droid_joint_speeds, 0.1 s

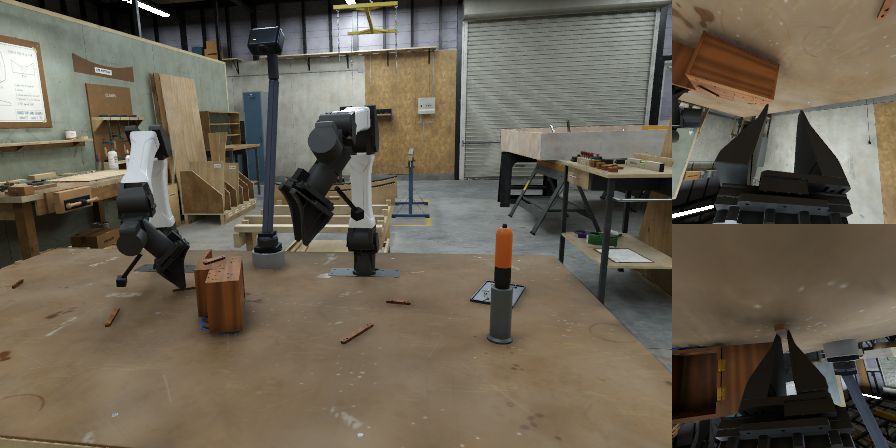R joints 17 3 129 58 49 -107, 257 -155 20, -32 60 -74, -87 -50 -3, 10. L joints 5 -1 95 57 61 -42, 404 215 185, 37 -52 -77, 81 59 0, 40. Camera 1331 450 419, -96 -17 -21, -17 99 -3

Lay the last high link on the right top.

[0.00, -0.07, -0.05, 0.15, 0.01, 0.05, 1.00, 0.00, 0.00, 0.00, 0.00, 0.00, 0.00, 0.47]
